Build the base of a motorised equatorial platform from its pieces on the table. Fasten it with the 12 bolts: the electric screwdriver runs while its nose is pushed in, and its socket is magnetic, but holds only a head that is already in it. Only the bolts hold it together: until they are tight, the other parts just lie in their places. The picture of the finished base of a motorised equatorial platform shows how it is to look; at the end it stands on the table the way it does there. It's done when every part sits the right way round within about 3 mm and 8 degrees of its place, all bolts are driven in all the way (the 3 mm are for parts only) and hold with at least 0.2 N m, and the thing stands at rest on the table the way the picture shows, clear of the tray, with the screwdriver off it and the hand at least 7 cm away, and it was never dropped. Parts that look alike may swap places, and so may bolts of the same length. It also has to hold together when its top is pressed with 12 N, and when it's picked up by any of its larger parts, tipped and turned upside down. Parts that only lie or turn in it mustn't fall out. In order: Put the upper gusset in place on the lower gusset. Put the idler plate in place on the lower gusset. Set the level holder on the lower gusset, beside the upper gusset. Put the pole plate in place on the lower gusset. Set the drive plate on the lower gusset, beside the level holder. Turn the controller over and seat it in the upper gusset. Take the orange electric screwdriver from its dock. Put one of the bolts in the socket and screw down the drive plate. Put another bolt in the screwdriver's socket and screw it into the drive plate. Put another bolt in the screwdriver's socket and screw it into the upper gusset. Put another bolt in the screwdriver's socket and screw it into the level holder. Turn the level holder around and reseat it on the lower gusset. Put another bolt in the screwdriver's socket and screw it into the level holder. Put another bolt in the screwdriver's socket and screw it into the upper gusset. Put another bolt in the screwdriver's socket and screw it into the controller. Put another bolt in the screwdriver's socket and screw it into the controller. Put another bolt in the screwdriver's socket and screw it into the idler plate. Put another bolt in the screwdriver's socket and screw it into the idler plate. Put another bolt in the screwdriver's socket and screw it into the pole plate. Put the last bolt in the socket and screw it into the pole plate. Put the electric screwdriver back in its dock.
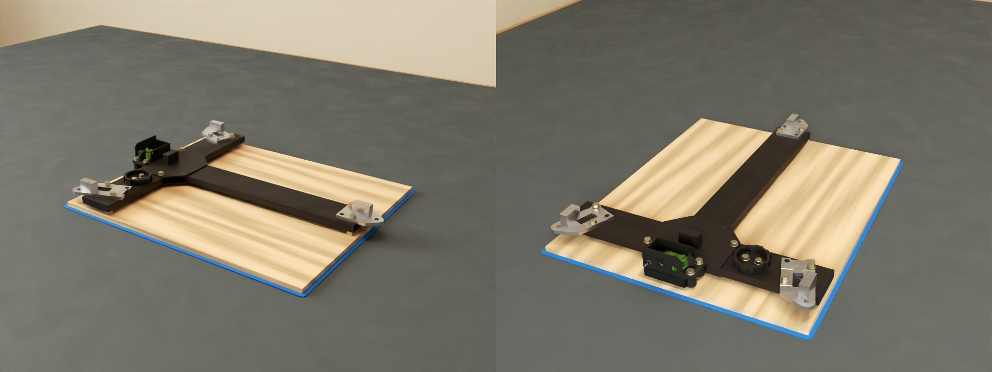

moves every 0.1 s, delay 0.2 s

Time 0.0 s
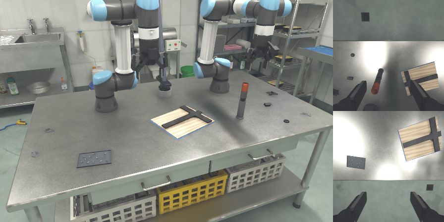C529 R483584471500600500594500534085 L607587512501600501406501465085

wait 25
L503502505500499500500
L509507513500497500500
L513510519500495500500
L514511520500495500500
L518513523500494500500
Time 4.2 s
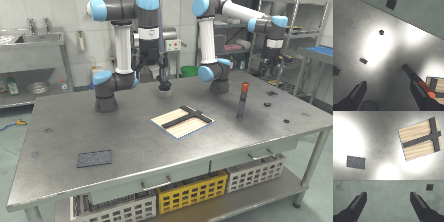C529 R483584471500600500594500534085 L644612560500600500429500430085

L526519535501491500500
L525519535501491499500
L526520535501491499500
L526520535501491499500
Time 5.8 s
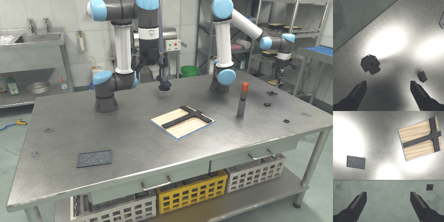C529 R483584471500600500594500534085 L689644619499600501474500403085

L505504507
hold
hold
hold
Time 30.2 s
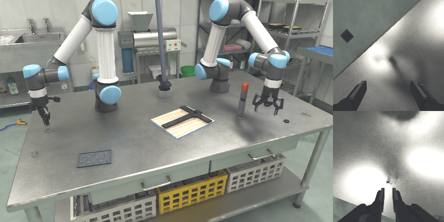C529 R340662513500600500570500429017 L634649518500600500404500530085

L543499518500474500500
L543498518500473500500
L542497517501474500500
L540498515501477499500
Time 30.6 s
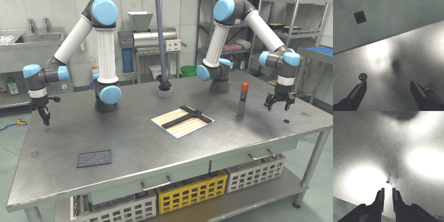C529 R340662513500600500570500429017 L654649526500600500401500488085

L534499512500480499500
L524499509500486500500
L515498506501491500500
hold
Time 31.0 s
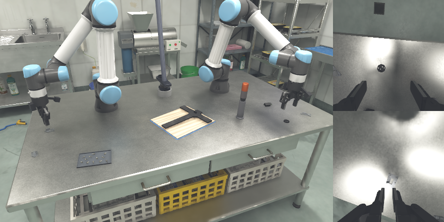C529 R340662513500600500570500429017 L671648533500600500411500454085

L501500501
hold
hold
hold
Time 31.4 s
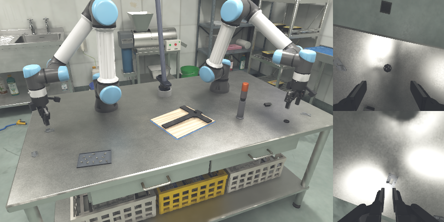C529 R340662513499600500570500429017 L675648535500600501415500447085

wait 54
R500501500
R499506500
R499511500
R499514501500499500500
R499514501
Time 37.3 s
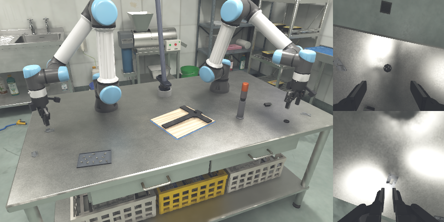C529 R340663513499600500570500429017 L675648535500600501415501447085

R500512501
R500508500
R500504500
R500501500500500500483
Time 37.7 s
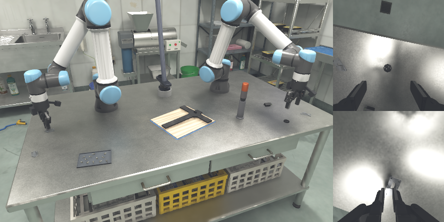C529 R339669514500600500571500430017 L675648535500600501415501447085

hold
hold
hold
hold
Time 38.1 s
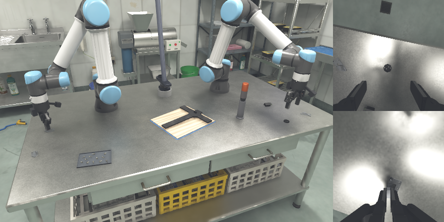C529 R339670514500600500571500430007 L675648535500600501415501447085

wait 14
R500494500
R501487501
R510481500500496500500
R522480497500491500500
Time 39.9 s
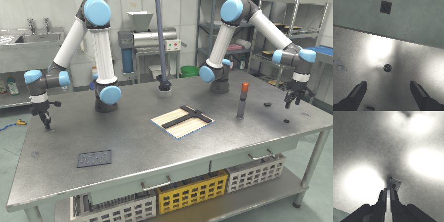C529 R339669514500600500571500430007 L675648535500600501415501447085

R534482493501486500500
R542486490501483499500
R546489491500482499500
R548491493500482499500
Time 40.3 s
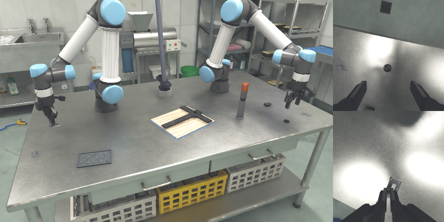C529 R351660512499600500581501442007 L675648535500600501415501447085

R548492494500482499500
R548491495500481499500
R549490496500481499500
R549489497500482499500
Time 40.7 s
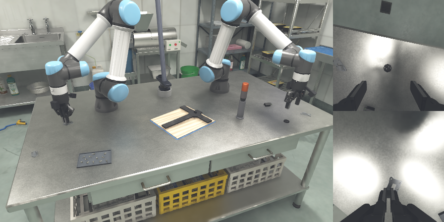C529 R371656508499600500594501466007 L675648535500600501415501447085

R549490495500482499500
R548491493500481498500
R549492495500481498500
R549492500500481499500
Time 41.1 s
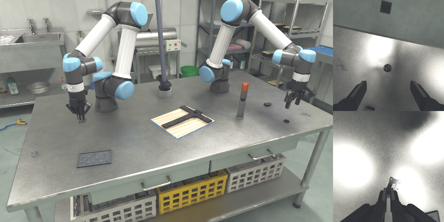C529 R393651506498600500600502494007 L675648535500600501415501447085

R549495504500481499500
R549498506500481498500
R549500507500482498500
R550500509500482499500
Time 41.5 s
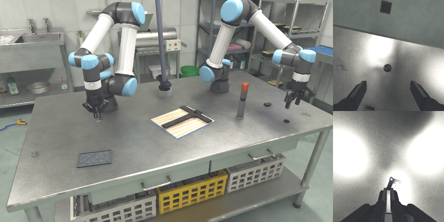C529 R414648507498600500597502523007 L675648535500600501415501447085

R550502509500481499500
R549503509500481499500
R548503510501481499500
R547502510500482498500
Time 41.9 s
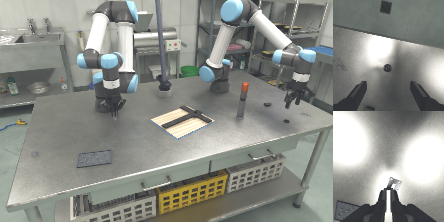C529 R436649510498600499587502550007 L675648535500600501415501447085

R548502510500482498500
R549503511500481499500
R548502509500481499500
R548501508501482499500
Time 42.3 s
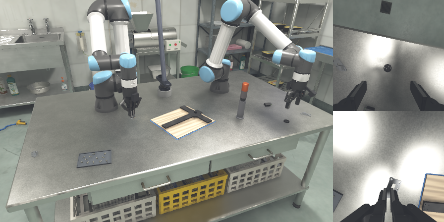C529 R457649515499600499570501572007 L675648535500600501415501447085

R548503508501482498500
R549505509500481498500
R549505510500481499500
R549504510500481499500
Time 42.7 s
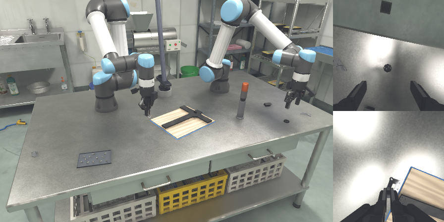C529 R477650518499600499547501588007 L675648535500600501415501447085

R549503509501482498500
R550502509501482499500
R549502510500481499500
R548503510500481498500
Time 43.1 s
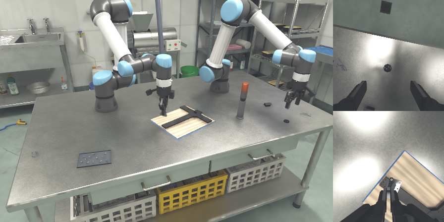C529 R499652522499600500520501598007 L675648535500600501415501447085

R549503508500481498500
R551502506500481499500
R552501507500482499500
R551501510501482499500
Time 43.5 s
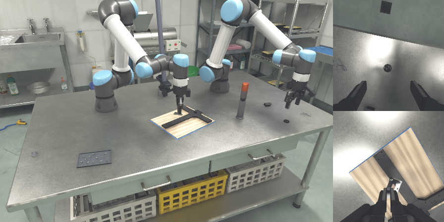C529 R521652526499600499491501600007 L675648535500600501415501447085

R549501511500482499500
R548503510500482499500
R548504510500482499500
R546506511501482499500
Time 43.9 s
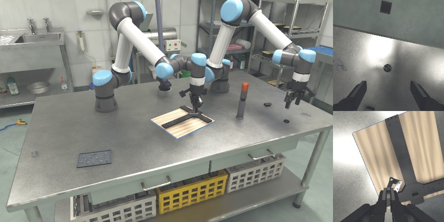C529 R542652530499600499465501594007 L675648535500600501415501447085

R539509509500485499500
R532512507500488499500
R520515504500492499500
R507516501
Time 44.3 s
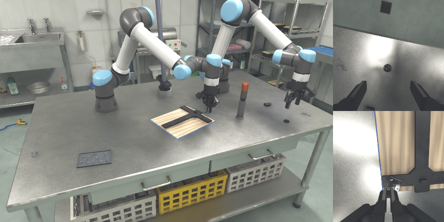C529 R561655534499600499443500582007 L675648535500600501415501447085

R501512500
R500505499
hold
hold
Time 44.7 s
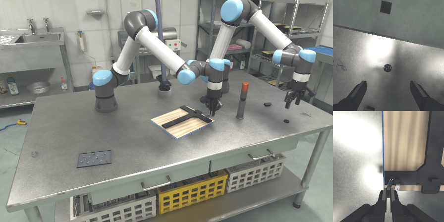C529 R565661535500600500439501579007 L675648535500600501415501447085

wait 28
R500502500
R499505500500499499500
R499508500
R499509500501500499500
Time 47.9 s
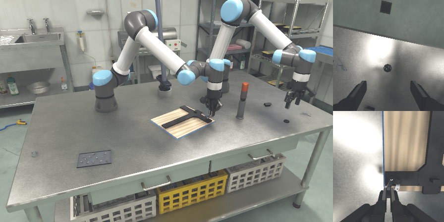C529 R564661535500600499439501579007 L675648535500600501415501447085

R499508500501500499500
R499505500
R500503500
R500502500
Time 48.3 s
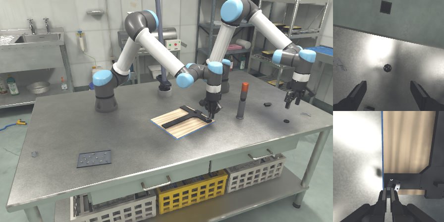C529 R564665535502600500438501579007 L675648535500600501415501447085

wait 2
R501502500
R501502501
hold
R500502502
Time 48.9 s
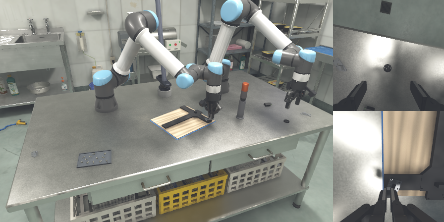C529 R564665535502600500438501579007 L675648535500600501415501447085

hold
R500503501
hold
hold
hold
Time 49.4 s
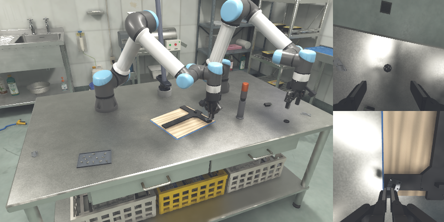C529 R564665535502600500438501579007 L675648535500600501415501447085

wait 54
R500503501501500500514 L500500500500500500496
R500503501501500500508 L500501500500503500500
L500503501500507500490
R500500500500500499500 L500506501500512500500
L500510502500516500489
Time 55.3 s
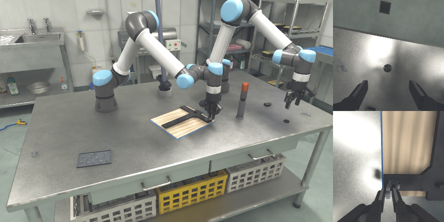C529 R564666535501600500438500579014 L675648535500600501414501450074

R500494499 L500513502500521500500
R500487498 L500515501499525500490
R496479497499502500500 L499517502499527500500
R490475496500504501509 L500517503500526499493
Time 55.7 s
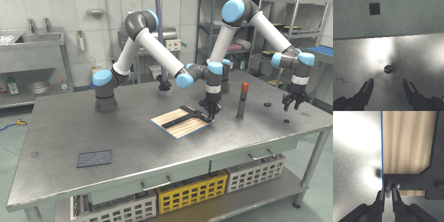C529 R564664535502600500438501579015 L675653535500600501403500476055

R477480492500509501500 L500514503500523499500
R464491486500514500516 L499512502500519500496
R456498484500516500500 L500509501500514500500
R454498483500517501507 L500506501500510500500
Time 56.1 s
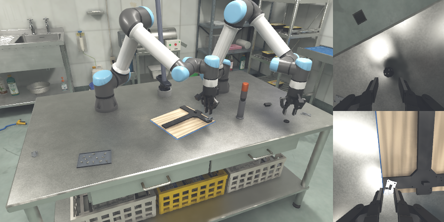C529 R556656532502600500447501585031 L675660537500600500401500513039

R453498483500517501500
R453498484500517501507 L500501500500502500500
R454498484500517501500
R455498483500517501508 L500500500
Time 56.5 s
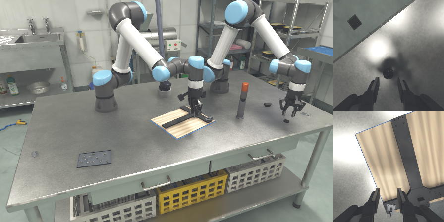C529 R536655525502600499470501595044 L675662537500600500403500526039

R454498483501517501500
R454497483500517501507
R455497483500517501500
R455498484500517501507
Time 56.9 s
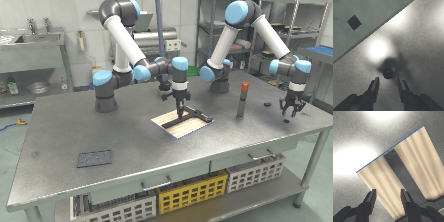C529 R515654517502600500496500600058 L675662537500600500404500526039

R453500483500517501500
R452501482500517501507
R453501484500517501500
R454500485500517501507
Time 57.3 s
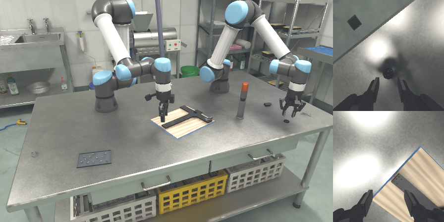C529 R497653511502600499519500598065 L675662537500600500404500526039

R454498484500517501500
R454496483500517502500
R454496483500517502500
R453498482500518501500
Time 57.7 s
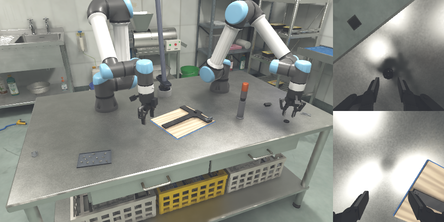C529 R474653504502600499547500588079 L675662537500600500403500526039

R452498483500518501500
R452497483500517501507
R454498483500517501500
R456498482500517501500
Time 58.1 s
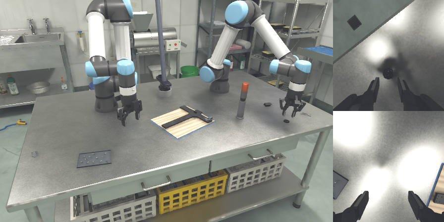C529 R453652496501600499569500573079 L675662537500600500403500526039

R456497482501517501500
R456496482500517501500
R455496481500517502500
R452496480500517502500
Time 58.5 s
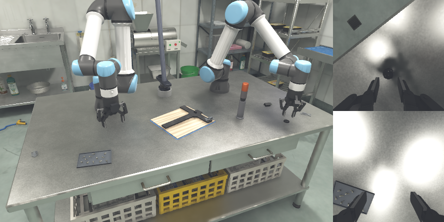C529 R433651489501600500585499552085 L675662537500600500404500526039

R453496481500517501500
R453496482500517501500
R453497482500517501500
R454499482500517501500
